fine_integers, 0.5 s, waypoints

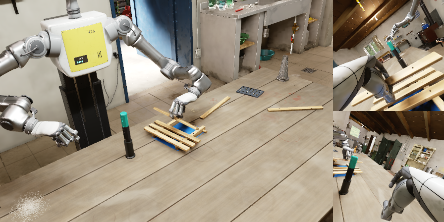R 569 -307 215, 18 42 -89, 74 53 41, 26, tips 15 21 122, 17 79 124, 7 47 80, -11 43 71. L 572 201 112, 4 -50 -87, -18 85 -49, 9, tips 17 -33 121, 19 -68 124, 7 -48 68, -11 -47 60. Base. Camera 1571 -540 876, -71 49 -50, 60 79 -7
56944,-30699,21488,-13161,-27351,-7412,2578,1489,2134,12215,1698,7928,12382,691,4736,8008,-1066,4325,7132,57231,20090,11247,2919,-30119,8066,897,1689,-3316,12135,1862,-6830,12378,688,-4835,6775,-1107,-4678,6029,0,0,0

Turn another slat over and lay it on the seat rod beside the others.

55033,-37130,20496,-15823,-26983,-2349,2554,1438,2066,12239,1659,7957,12378,692,4737,8018,-1066,4324,7141,55968,24532,7377,3477,-31088,4054,0,1889,-4614,11729,2068,-5527,11853,688,-4767,6815,-1106,-4685,6032,4,15,0
